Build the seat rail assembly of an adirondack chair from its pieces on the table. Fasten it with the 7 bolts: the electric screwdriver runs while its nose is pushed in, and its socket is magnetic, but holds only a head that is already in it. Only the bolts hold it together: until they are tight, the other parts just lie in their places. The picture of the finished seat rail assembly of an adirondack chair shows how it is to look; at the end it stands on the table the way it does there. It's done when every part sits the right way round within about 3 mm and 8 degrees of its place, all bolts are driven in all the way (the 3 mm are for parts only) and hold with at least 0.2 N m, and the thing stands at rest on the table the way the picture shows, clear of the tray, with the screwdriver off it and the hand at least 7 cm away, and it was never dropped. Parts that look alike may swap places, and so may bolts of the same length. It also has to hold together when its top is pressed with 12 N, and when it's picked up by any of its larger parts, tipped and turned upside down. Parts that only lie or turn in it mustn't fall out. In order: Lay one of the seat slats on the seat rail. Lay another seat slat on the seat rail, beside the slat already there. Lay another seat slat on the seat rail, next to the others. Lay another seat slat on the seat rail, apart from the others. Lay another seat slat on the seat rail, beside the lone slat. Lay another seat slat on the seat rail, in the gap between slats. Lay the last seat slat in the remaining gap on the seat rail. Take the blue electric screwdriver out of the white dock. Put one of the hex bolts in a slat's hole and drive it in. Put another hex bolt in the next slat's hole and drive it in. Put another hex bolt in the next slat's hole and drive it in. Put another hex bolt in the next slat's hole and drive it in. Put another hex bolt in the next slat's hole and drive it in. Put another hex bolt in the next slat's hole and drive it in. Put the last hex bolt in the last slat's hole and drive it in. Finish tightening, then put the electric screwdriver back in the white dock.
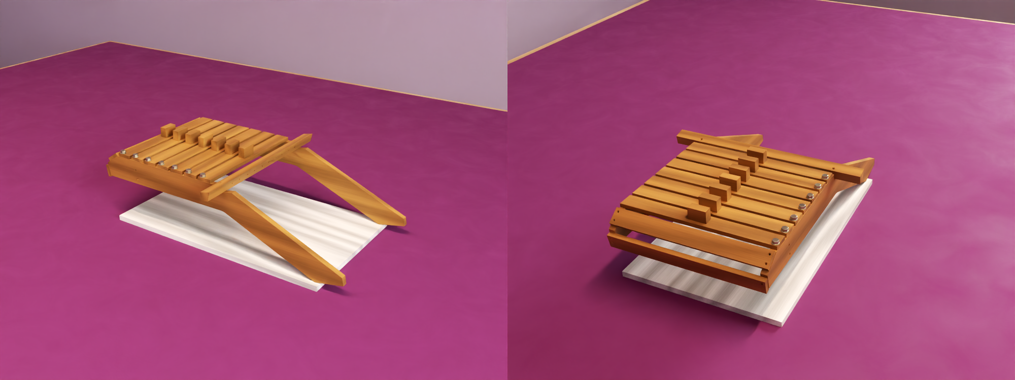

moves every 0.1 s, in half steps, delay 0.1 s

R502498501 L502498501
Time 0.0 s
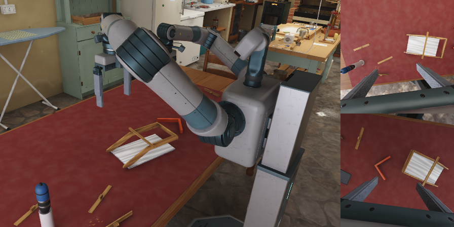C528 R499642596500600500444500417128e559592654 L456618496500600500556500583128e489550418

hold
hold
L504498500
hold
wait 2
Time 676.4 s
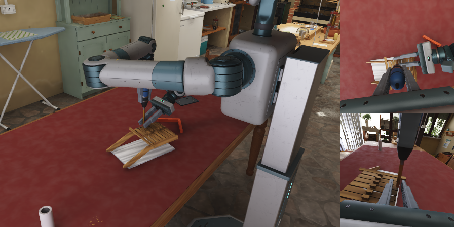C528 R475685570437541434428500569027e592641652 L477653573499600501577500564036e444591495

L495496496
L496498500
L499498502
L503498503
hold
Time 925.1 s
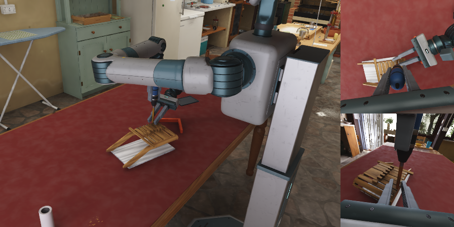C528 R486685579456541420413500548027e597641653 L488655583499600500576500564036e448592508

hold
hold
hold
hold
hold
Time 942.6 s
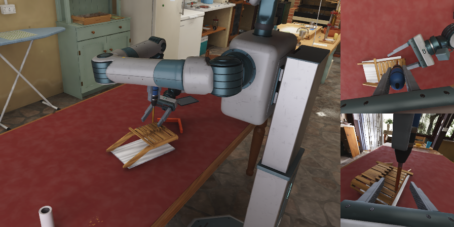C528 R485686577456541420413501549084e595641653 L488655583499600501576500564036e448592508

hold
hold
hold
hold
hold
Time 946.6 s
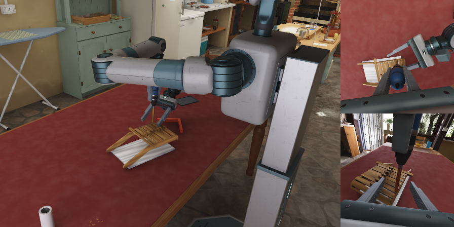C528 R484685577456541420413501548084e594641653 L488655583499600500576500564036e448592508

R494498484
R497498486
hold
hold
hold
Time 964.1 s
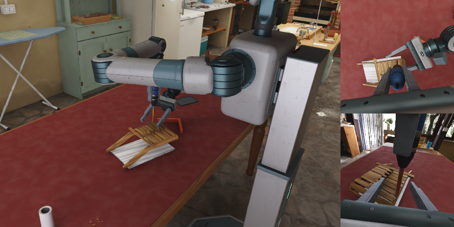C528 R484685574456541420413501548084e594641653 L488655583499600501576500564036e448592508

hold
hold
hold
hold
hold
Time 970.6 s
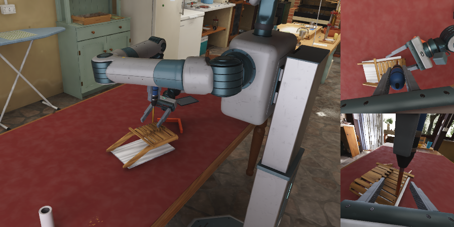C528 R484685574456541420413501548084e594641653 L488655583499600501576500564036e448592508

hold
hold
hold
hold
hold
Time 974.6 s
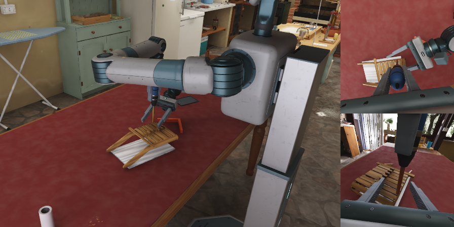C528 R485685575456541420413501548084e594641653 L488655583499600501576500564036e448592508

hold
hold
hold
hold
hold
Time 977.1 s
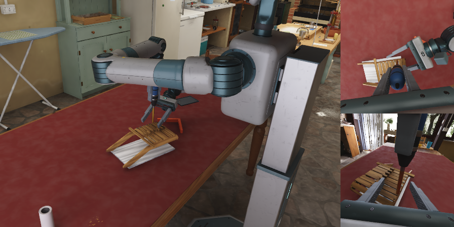C528 R485685575456541420413501548084e594641653 L488655583499600501576500564036e448592508

hold
hold
hold
hold
hold
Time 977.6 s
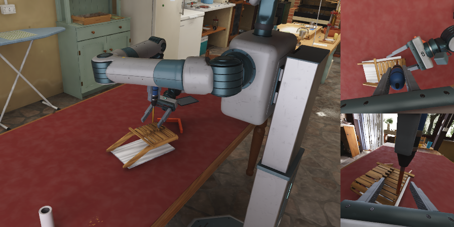C528 R485685575456541420413501548084e594641653 L488655583499600501576500564036e448592508

hold
hold
hold
hold
hold
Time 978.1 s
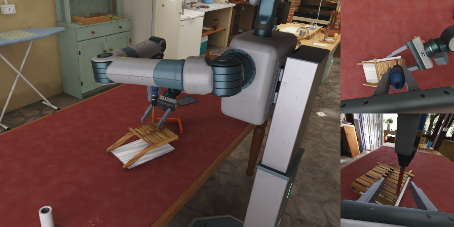C528 R485685575456541420413501548084e594641653 L488655583499600501576500564036e448592508

hold
hold
hold
hold
hold
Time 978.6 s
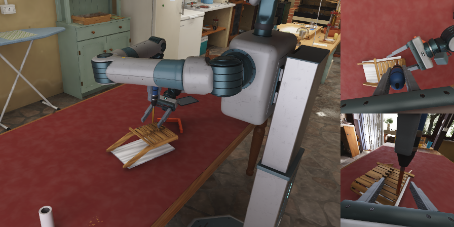C528 R485685575456541420413501548084e594641653 L488655583499600501576500564036e448592508

hold
hold
hold
hold
hold
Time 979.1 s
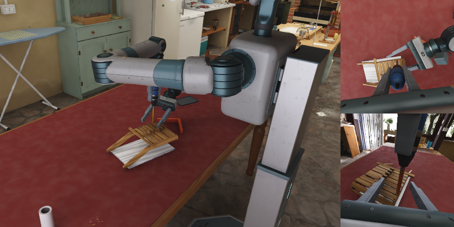C528 R485685575456541420413501548084e594641653 L488655583499600501576500564036e448592508

hold
hold
hold
hold
hold
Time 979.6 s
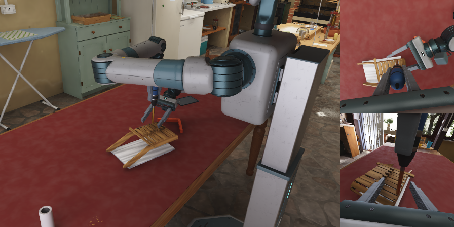C528 R485685575456541420413501548084e594641653 L488655583499600501576500564036e448592508

hold
hold
hold
hold
hold
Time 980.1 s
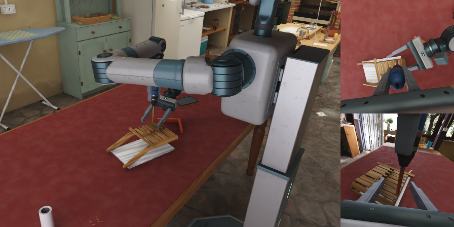C528 R485685575456541420413501548084e594641653 L488655583499600501576500564036e448592508

hold
hold
hold
hold
hold
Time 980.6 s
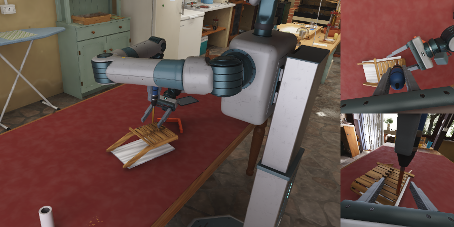C528 R485685575456541420413501548084e594641653 L488655583499600501576500564036e448592508

hold
hold
hold
hold
hold
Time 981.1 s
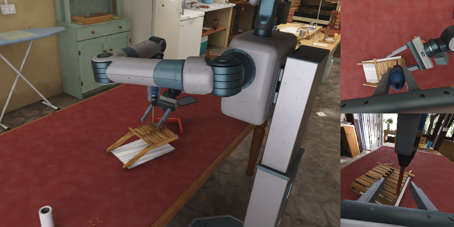C528 R485685575456541420413501548084e594641653 L488655583499600501576500564036e448592508

hold
hold
hold
hold
hold
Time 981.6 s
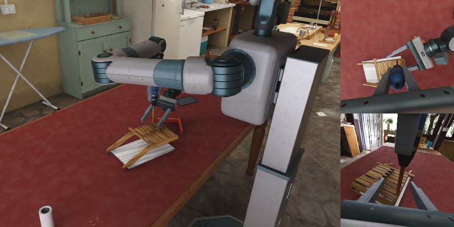C528 R485685575456541420413501548084e594641653 L488655583499600501576500564036e448592508

hold
hold
hold
hold
hold
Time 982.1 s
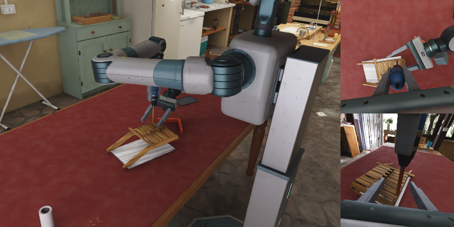C528 R485685575456541420413501548084e594641653 L488655583499600501576500564036e448592508

hold
hold
hold
hold
hold
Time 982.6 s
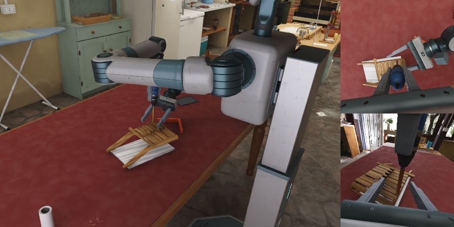C528 R485685575456541420413501548084e594641653 L488655583499600501576500564036e448592508

hold
hold
hold
hold
hold
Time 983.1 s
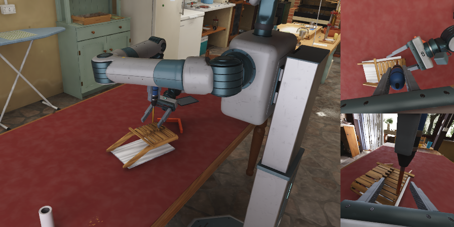C528 R485685575456541420413501548084e594641653 L488655583499600501576500564036e448592508

hold
hold
hold
hold
hold
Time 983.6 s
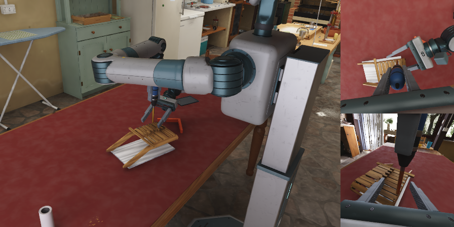C528 R485685575456541420413501548084e594641653 L488655583499600501576500564036e448592508

hold
hold
hold
hold
hold
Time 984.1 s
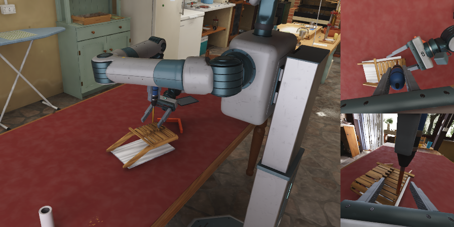C528 R485685575456541420413501548084e594641653 L488655583499600501576500564036e448592508

hold
hold
hold
hold
hold
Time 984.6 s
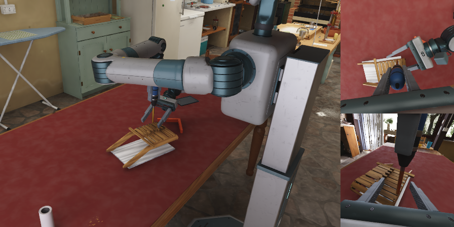C528 R485685575456541420413501548084e594641653 L488655583499600501576500564036e448592508

hold
hold
hold
hold
hold
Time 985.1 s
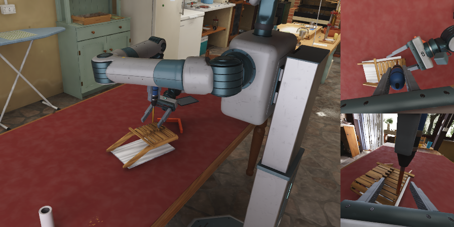C528 R485685575456541420413501548084e594641653 L488655583499600501576500564036e448592508

hold
hold
hold
hold
hold
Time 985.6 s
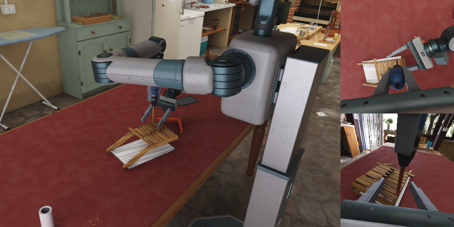C528 R485685575456541420413501548084e594641653 L488655583499600501576500564036e448592508

hold
hold
hold
hold
hold
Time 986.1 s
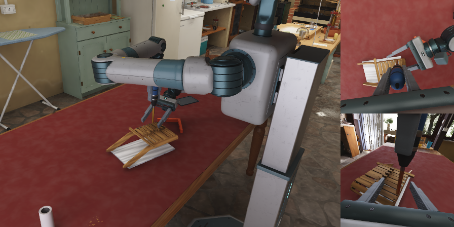C528 R485685575456541420413501548084e594641653 L488655583499600501576500564036e448592508

hold
hold
hold
hold
hold
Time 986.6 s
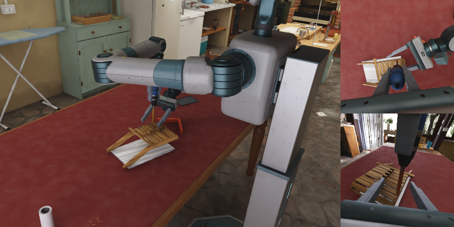C528 R485685575456541420413501548084e594641653 L488655583499600501576500564036e448592508

hold
hold
hold
hold
hold
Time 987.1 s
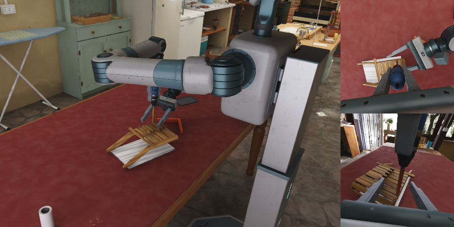C528 R485685575456541420413501548084e594641653 L488655583499600501576500564036e448592508

hold
hold
R500500500
R500504500 L499502497
R500506500 L499504497
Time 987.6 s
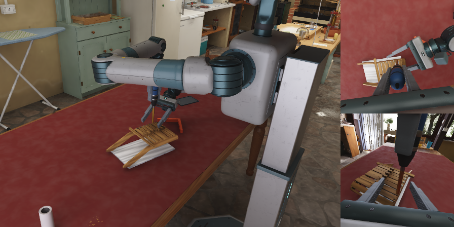C528 R485685575456541420413500548084e594641653 L488655583499600501576500564036e448592508

R501506498 L500506496
R501504498 L502506496
R501504498 L502506494
L502508496
L501508498
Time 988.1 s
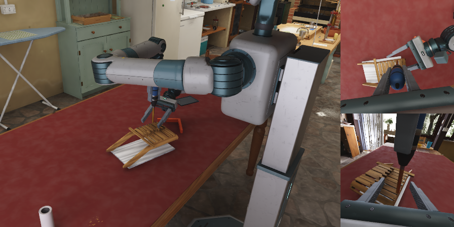C528 R485685575456541420413501548084e594642652 L488656582499600501576500564036e448593507

L500508500
hold
R501504498
L499506497
L502506496
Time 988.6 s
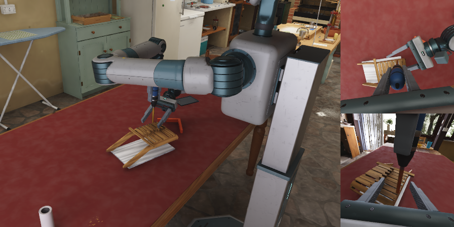C528 R485686575456541420413501548084e594642652 L488656583499600500576500564036e449593508

R501506498
hold
L501508498
hold
L502508496
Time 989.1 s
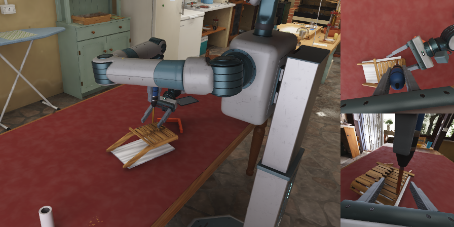C528 R485686575456540420413501548084e594642652 L488656583499600501576500564036e448593508

hold
L503508497
hold
L501508498
hold
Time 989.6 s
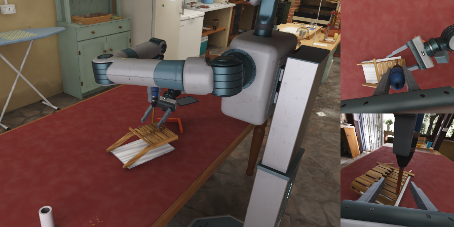C528 R485686575456540420413501548084e594642652 L488657583499600501576500564036e449593508

hold
hold
L502506496
hold
hold
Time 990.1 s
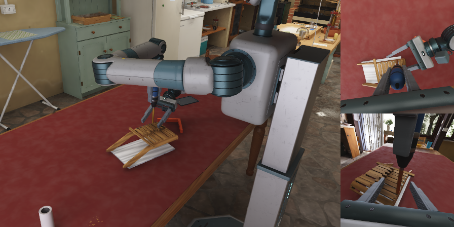C528 R485686575456540420413502548084e594642652 L488657583499600501576500565036e449593508

hold
L499508497
hold
hold
hold
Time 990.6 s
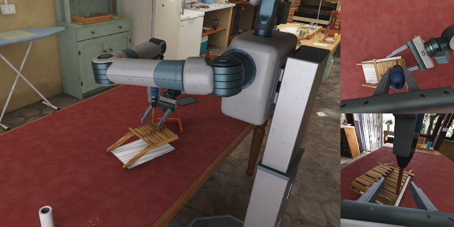C528 R485686575456540420413502549084e594642652 L488657583499600501576500564036e448593507

L501508498
hold
hold
hold
L500508496
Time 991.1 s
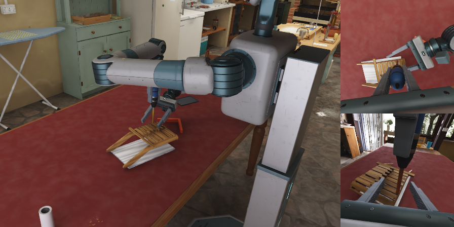C528 R485686575456540420413501549084e594642652 L488657583499600501576500565036e449594508

hold
hold
L501508498
hold
hold
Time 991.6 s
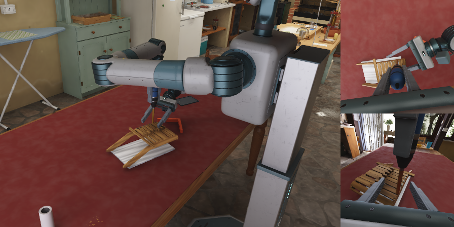C528 R485686575456540420413501549084e594642652 L488657583499600501576500565036e448594507

hold
hold
hold
hold
hold
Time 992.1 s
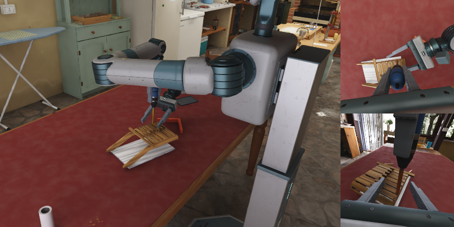C528 R485686575456540420413501549084e594642652 L488657583499600500576500565036e449594508

hold
hold
hold
hold
hold
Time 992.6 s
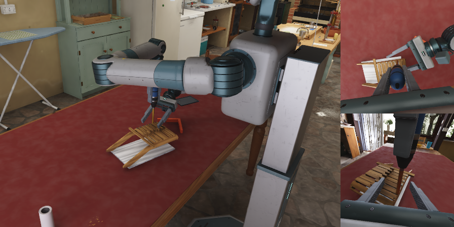C528 R485686575456540420413501548084e594642652 L488657583499600500576500565036e449594508

hold
hold
hold
hold
hold
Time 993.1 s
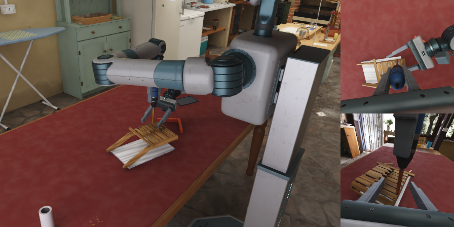C528 R485686575456540420413501548084e594642652 L488657583499600500576500565036e449594508

hold
hold
hold
hold
hold
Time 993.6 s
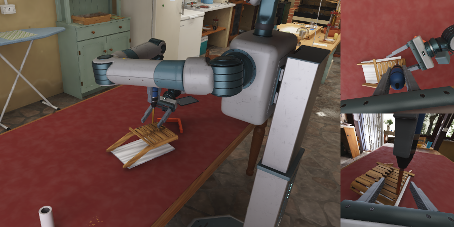C528 R485686575456540420413501548084e594642652 L488657583499600500576500565036e449594508

hold
hold
hold
hold
hold
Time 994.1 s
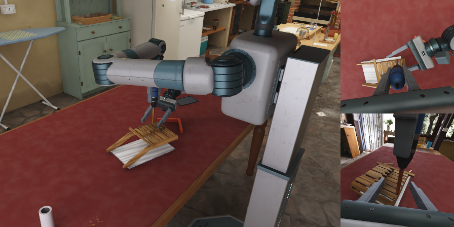C528 R485686575456540420413501548084e594642652 L488657583499600500576500565036e449594508

hold
hold
hold
hold
hold
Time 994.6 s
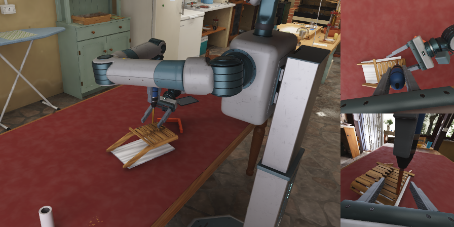C528 R485686575456540420413501548084e594642652 L488657583499600500576500565036e449594508

hold
hold
hold
hold
hold
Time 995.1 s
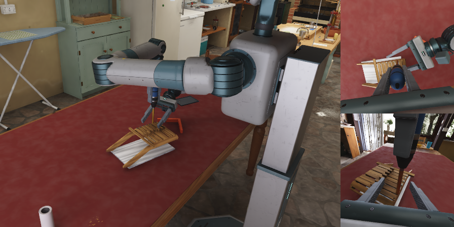C528 R485686575456540420413501548084e594642652 L488657583499600500576500565036e449594508

hold
hold
hold
hold
hold
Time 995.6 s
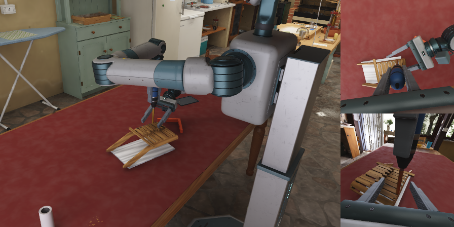C528 R485686575456540420413501548084e594642652 L488657583499600500576500565036e449594508

hold
hold
hold
hold
hold
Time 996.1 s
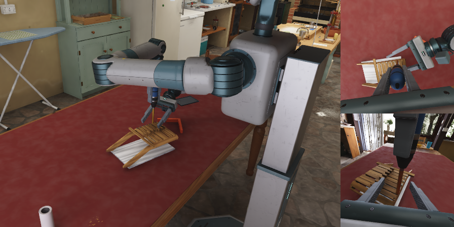C528 R485686575456540420413501548084e594642652 L488657583499600500576500565036e449594508

hold
hold
hold
hold
hold
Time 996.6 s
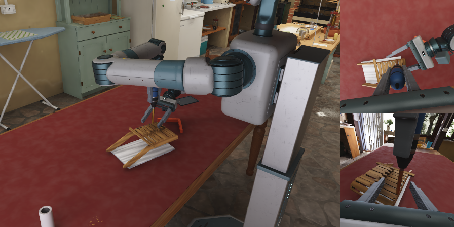C528 R485686575456540420413501548084e594642652 L488657583499600500576500565036e449594508

hold
hold
hold
hold
hold
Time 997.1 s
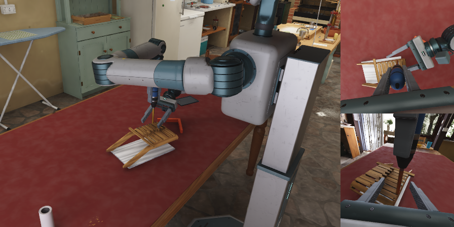C528 R485686575456540420413501548084e594642652 L488657583499600500576500565036e449594508

hold
hold
hold
hold
hold
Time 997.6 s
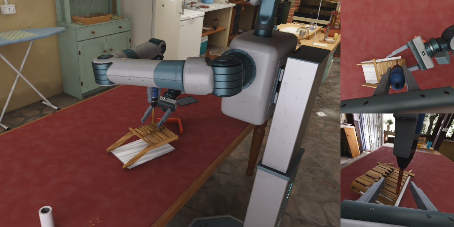C528 R485686575456540420413501548084e594642652 L488657583499600500576500565036e449594508

hold
hold
hold
hold
hold
